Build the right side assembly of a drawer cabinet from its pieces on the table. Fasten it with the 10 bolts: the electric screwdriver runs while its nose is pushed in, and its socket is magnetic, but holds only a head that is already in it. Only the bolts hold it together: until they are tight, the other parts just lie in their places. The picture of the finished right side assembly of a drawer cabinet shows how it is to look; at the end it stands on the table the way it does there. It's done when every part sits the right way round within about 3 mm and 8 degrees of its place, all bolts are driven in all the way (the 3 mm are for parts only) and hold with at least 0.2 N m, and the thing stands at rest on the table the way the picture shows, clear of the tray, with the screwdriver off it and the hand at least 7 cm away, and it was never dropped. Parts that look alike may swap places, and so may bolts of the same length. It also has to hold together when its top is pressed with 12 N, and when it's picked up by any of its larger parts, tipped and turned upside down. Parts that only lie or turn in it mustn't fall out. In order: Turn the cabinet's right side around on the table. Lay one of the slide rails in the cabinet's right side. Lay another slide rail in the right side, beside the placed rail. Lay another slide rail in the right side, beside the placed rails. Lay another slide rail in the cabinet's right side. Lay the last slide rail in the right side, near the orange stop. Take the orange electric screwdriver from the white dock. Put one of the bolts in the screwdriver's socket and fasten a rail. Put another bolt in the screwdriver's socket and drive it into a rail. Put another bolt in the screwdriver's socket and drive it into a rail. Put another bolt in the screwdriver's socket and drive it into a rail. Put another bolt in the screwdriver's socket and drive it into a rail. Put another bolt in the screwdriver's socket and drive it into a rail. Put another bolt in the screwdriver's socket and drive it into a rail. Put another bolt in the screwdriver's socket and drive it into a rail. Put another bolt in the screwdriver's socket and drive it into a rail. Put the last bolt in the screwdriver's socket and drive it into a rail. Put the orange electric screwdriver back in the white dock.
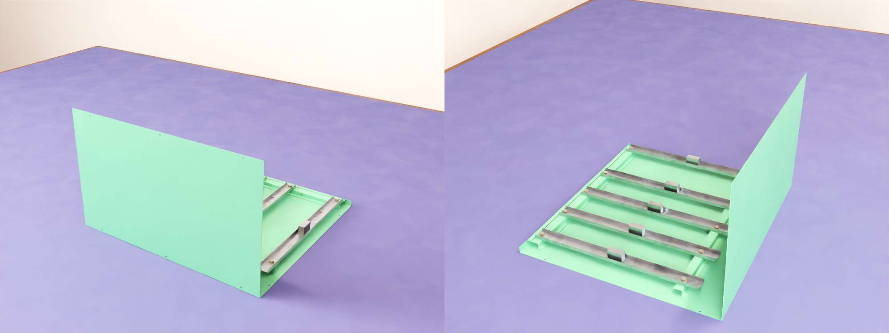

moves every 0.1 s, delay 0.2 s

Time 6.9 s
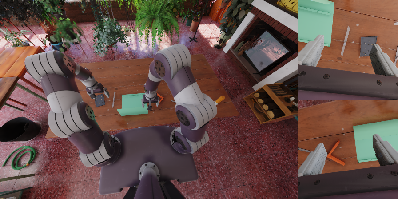C560 R501673336500600499401500488094e517552311 L408664350500600500401500488094e427554307

R501499499 L501499499
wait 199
B505503500
B516510500
B529518499
B540525499
B547529499
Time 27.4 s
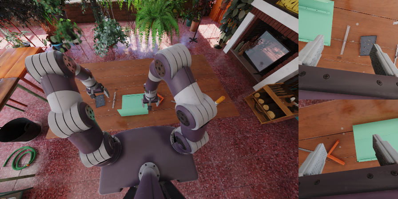C560 R500672337500600500401500488094e513552316 L407663351500600500401500488094e423554312

B550530499
B548529499
B542526500
B532520500
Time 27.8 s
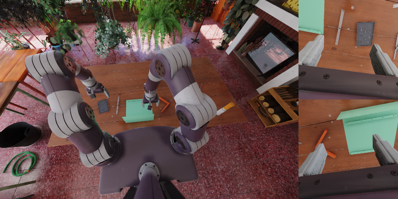C560 R501673336501600499401501488094e516552313 L408665349500600500401500488094e426555309

B519512500
hold
hold
hold
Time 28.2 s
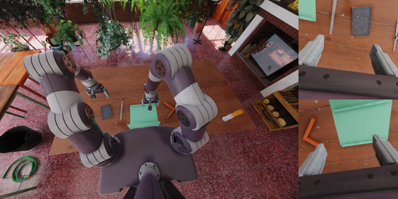C561 R502673334501600499401501488094e519552309 L409665348501600500401500488094e429554305

hold
hold
hold
hold
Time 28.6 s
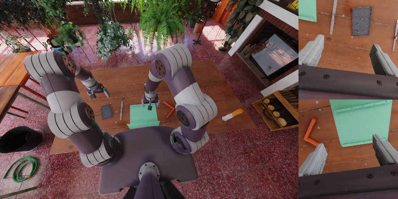C560 R501673336500600499401500487094e516552312 L408664350500600500401500488094e426555308

hold
hold
hold
hold
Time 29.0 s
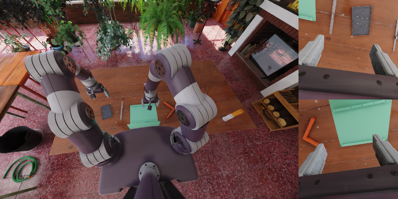C560 R501673336500600499401500488094e517552311 L408664349500600500401500488094e427554307

hold
hold
hold
hold
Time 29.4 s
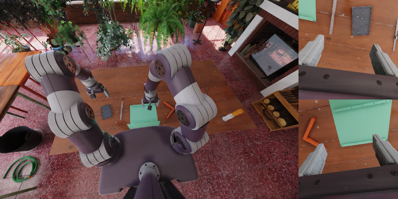C560 R501673336500600499401500488094e517552311 L408664350500600500401500488094e427554307

hold
hold
hold
hold
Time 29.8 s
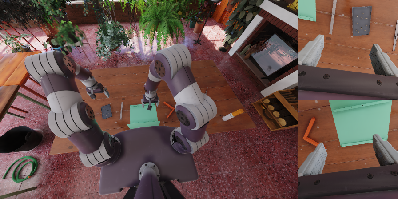C560 R501673336500600499401500488094e517552311 L408664349500600500401500488094e427554307

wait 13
R501502499 L501501499
R501507499e500508500 L501507499e500508500
R501514499e500515500 L501514499e500516500
R501520499e501521499 L501519499e500522499
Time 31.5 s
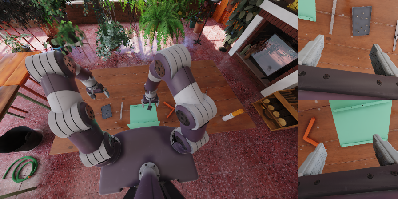C560 R501673336500600499401500488094e516551312 L408665350500600500401500488094e427554308

R501524499e500526499 L501523499e500526500
R501529499e500530499 L501529499e500530500
R501532499e500533500 L501532499e500533500
R500533499e500535500 L501533499e500535500
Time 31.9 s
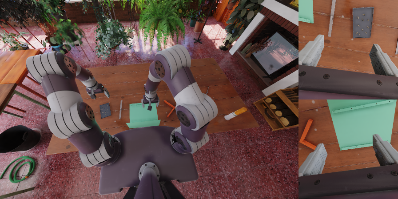C560 R501675336501600499401500488094e516552311 L408666350500600500401500488094e427555308

R500533500e500535500 L501533499e500535500
R501533499e501534500 L501532499e500534500
R501530499e501531500 L500529500e500531500
R501526499e501527500 L501526499e500528500
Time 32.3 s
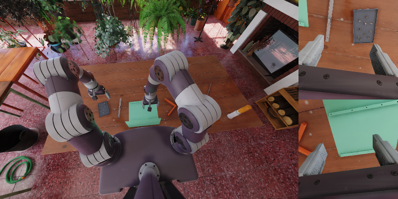C560 R501680336501600499401500488094e516557311 L408671349500600500401500488094e427560307

R501521499e500522500 L501521499e500523500
R501515499e500517500 L501515499
R501509499 L501509499
hold
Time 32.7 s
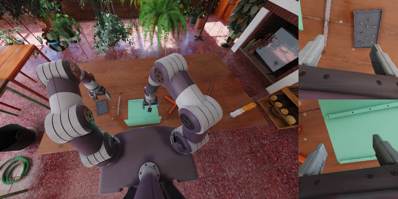C560 R501680336501600499401500488094e517559311 L408671349500600500401500488094e427562307

hold
hold
hold
hold
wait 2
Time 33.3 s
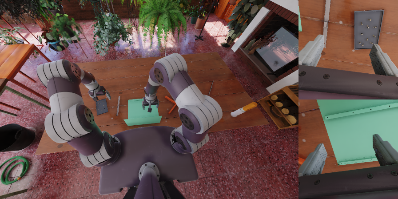C560 R501681336500600499401500488094e516560311 L408672349500600500401500488094e427562308

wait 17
R500494498500498500500
R499484496500495500500
R497477492500488500500
R495475487500479500500
R492474483500471500466
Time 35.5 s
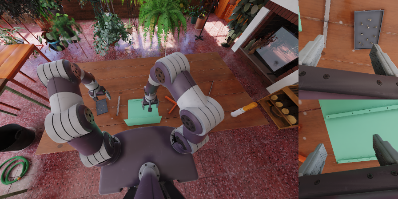C560 R500675334500600500402500479094e518556308 L408672349500600500401500488094e427562307

R490473480500465500500
R489475478499462500500
R489479477499461500500
R489484477499460500500
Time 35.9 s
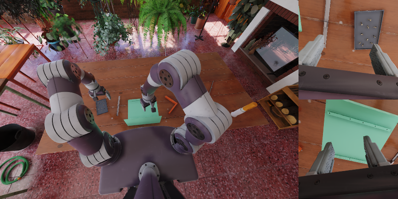C560 R496663325500600500428500430060e520548298 L408672350500600500401500488094e427562308

R489489476499460500500
R489494476499461500500
R489497477500463500500
R491500480500467500500
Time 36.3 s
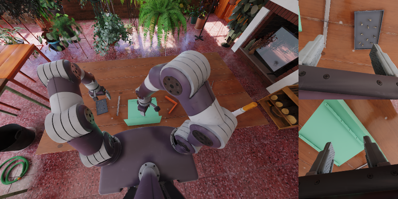C560 R491659317501600500471500404060e520544290 L408672350500600500401500488094e427562308

R493503484499474500500
R496504489499483500500
hold
hold
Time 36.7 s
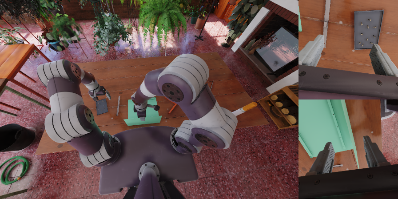C560 R488660310501600500509500400060e518544288 L408672350500600500401500488094e427562308

hold
hold
hold
hold
hold
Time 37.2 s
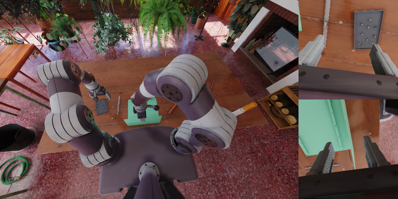C560 R488661310501600500511500401060e518544288 L408672350500600500401500488094e427562308

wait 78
R501501499500500501470
R501509499
R501518499
R501523499
R501523499
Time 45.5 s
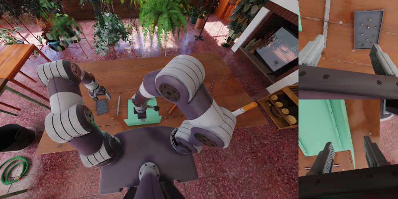C560 R488666310500600499511499401060e515547290 L408672350500600500401500488094e427562308

R501518498
R501512498
R501506498
hold
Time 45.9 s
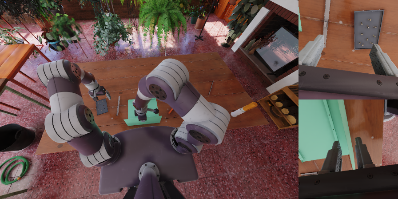C560 R488673310500600499510499401030e511552293 L408672350500600500401500488094e427562308

hold
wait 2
R501499499500500500470
hold
hold
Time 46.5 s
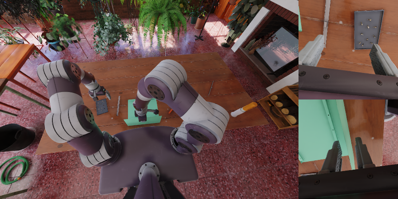C560 R488673310500600500511500401030e510552293 L408672350500600500401500488094e427562308

hold
hold
R501499500
hold
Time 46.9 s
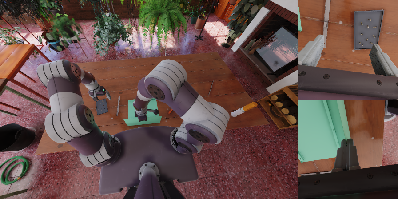C560 R488673310500600500511500401000e510552293 L408672350500600500401500488094e427562308

R500499500
R499499500500501500500
R499499500500502500500
R498499500500503500500
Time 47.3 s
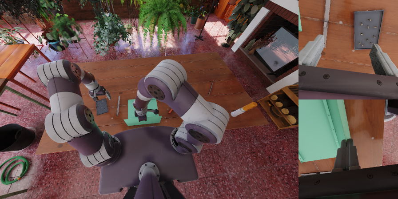C560 R488673310500600500510500401000e510552293 L408672350500600500401500488094e427562308

R497499500500504500500
R497499499500505500500
R497499499500506500500
R495499499500507500500
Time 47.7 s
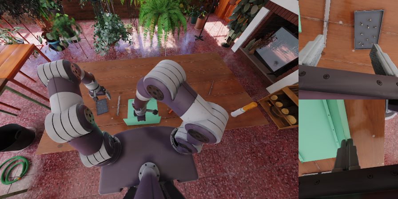C560 R486673310500600500506500400000e510552293 L408672350500600500401500488094e427562308

R494499500500508500500
R493499500500509500500
R492499501500509500500
R492499501500510500500
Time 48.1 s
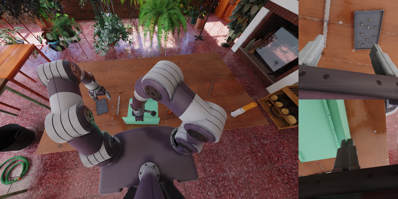C560 R483673310500600500495500400000e508553293 L408672350500600500401500488094e427562308

R492498502500511500500
R491498503500511500500
R490499504500511500500
R490499504500512500500
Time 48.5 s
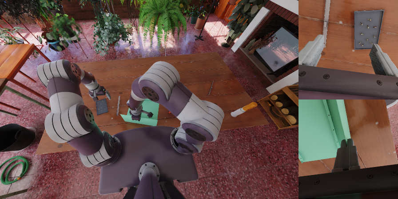C560 R479673311500600500480500402000e506554294 L408672350500600500401500488094e427562308

R490499505500512500500
R490500505500513500500
R489500507500514500500
R489500508500514500500
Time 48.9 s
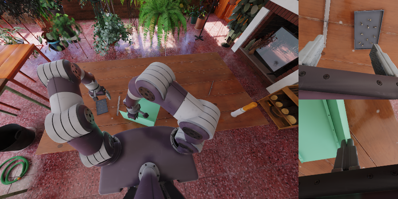C560 R474673314500600500463500407000e503555295 L408672350500600500401500488094e427562308

R489500509500514500500
R489500510500515501500
R490500510500515501500
R490499511501515500500
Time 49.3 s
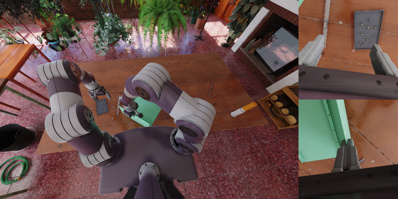C560 R469673318500600500445500417000e501557297 L408672350500600500401500488094e427562308

R489499512501516501500
R488499515501517501500
R489499516501517501500
R490499516501517500500
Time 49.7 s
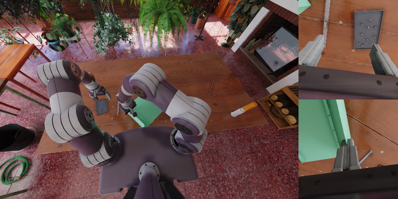C560 R464673323501600500427500432000e498560299 L408672350500600500401500488094e427562308

R491499516501517501500
R492499517501517501500
R493499518501517501500
R494499519501517500500
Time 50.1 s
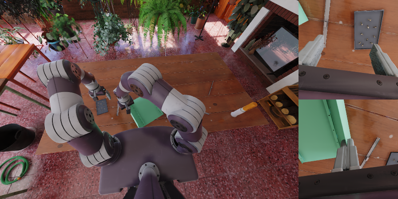C560 R459673331500600499411500455000e496563303 L408672350500600500401500488094e427562308

R495498518501517500500
R496498519501517501500
R498498519501517500500
R499498520501518500500
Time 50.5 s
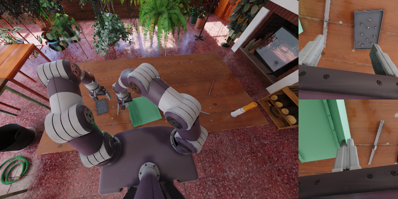C560 R457673339500600499402500478000e495566307 L408672349500600500401500488094e427562307

R501498520501518500500
R502499520501517500500
R502499520501517500500
R503499520501517500500
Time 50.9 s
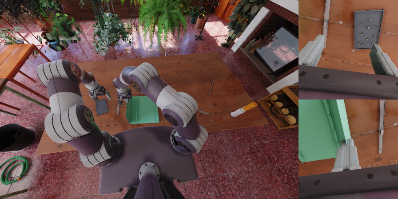C560 R456673347500600499400500502000e495570312 L408672349500600500401500488094e427562307

R505499521501517500500
R507499520501517500500
R508499519501517500500
R509499518501517500500
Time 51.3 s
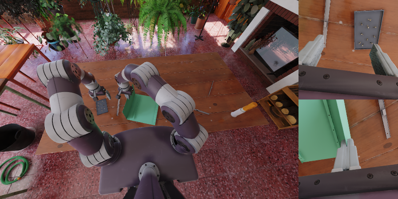C560 R458673356500600499404500526000e496573317 L408672349500600500401500488094e427562307

R510500517501517499500
R511500516501516499500
R512500516501516500500
R513500515500516500500
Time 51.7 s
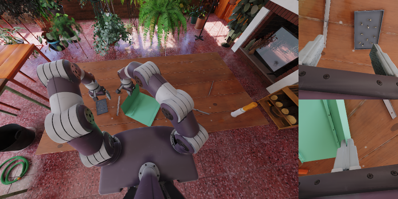C560 R462673364500600500414500552000e498575321 L408672349500600500401500488094e427562308

R514500515500516499500
R513499513500515499500
R513499512500515500500
R513499511500514500500
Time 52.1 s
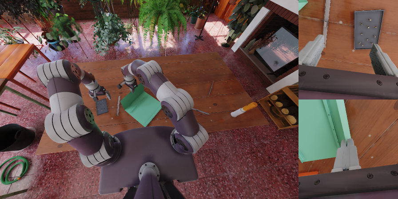C560 R466674370501600500427501568000e501577324 L408672349500600500401500488094e427562307

R514499509500514500500
R514499509500513500500
R513499509500513499500
R513498508500512499500
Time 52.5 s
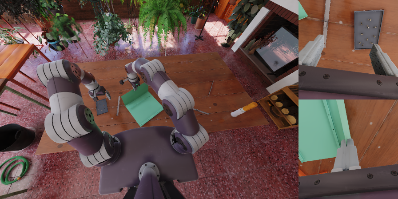C560 R471674375500600500442500582000e504577327 L408672349500600500401500488094e427562307

R513498506500512500500
R513498505500512500500
R512499504500511500500
R511498504500510500500
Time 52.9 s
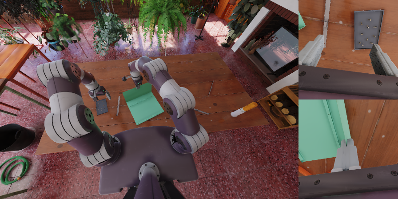C560 R476673378501600500457500591000e506578328 L408672349500600500401500488094e427562307

R511499504500510500500
R510499503500510500500
R509499503500509500500
R509499502500508500500
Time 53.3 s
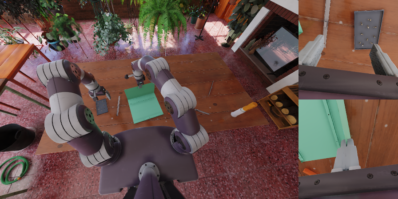C560 R480673381501600500472500596000e508577330 L408672349500600500401500488094e427562307

R509499502500507500500
R508499501500506500500
R507499500500505500500
R506499499500505500500
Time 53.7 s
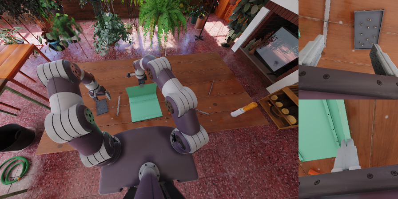C560 R483673382501600500481500598000e510577330 L408672349500600500401500488094e427562307

R505498499500504500500
R504498500500503500500
hold
R502498500500502500500
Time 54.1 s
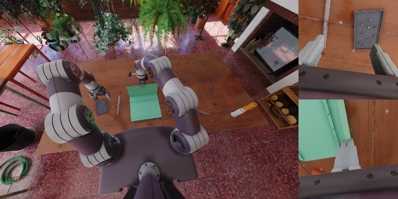C560 R485673382501600500486500599000e511577330 L408672349500600500401500488094e427562307

R501499499
hold
hold
hold
hold
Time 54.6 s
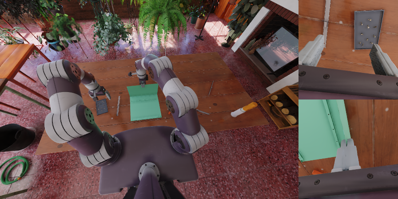C560 R485674382501600500487500599000e511577331 L408672349500600500401500488094e427562307

hold
R501500499500500500536
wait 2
R501499499
R501497499
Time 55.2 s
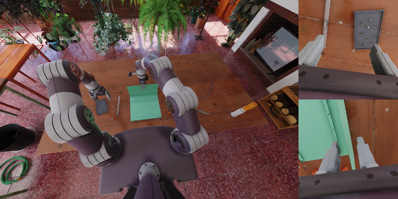C560 R485674382501600500487500599036e511577331 L408672349500600500401500488094e427562307

R501492499
R501487499
R501480499
R501475499500500500524
R501477499
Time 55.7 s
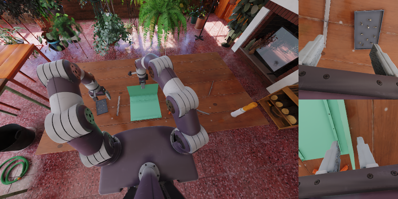C560 R485669382501600500487500599036e512574329 L408672349500600500401500488094e427562307

R501482499
R501490499
hold
R501499499
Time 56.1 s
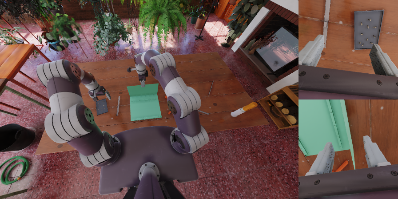C560 R485661382501600500487500599060e512570328 L408672349500600500401500488094e427562307

hold
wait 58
L502500498
L510503492500501500500
L521507485500502500500
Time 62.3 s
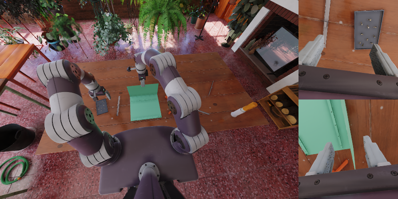C560 R485661382501600500487500599060e513570328 L408672349500600500401500488094e427562307

L530510479500502500500
L534512475500502500500
L532511476500503500500
L527510479500503500500
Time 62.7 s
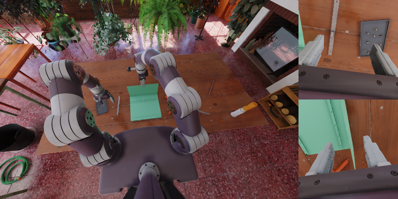C560 R485661382501600500487500599060e512570328 L419677341500600500400500490094e432561306

L520507484
L514504489
L507502494
L503500497
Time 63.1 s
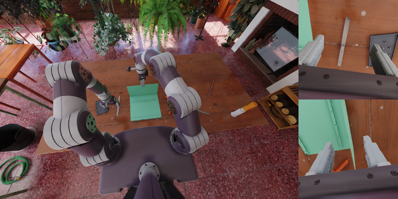C560 R485661382501600500487500599060e512570328 L428680334500600500400500493094e436560305

L501499499500501500500
hold
hold
hold
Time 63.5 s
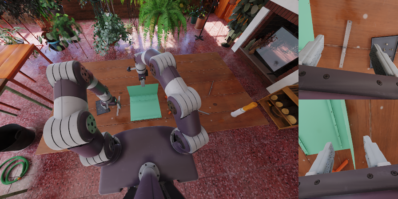C560 R485661382501600500487500599060e512570328 L428681334500600500400500494094e437560305

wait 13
L500499499500500500460
L500506508500500500460
L500516523501500500460
L499525534501500500476
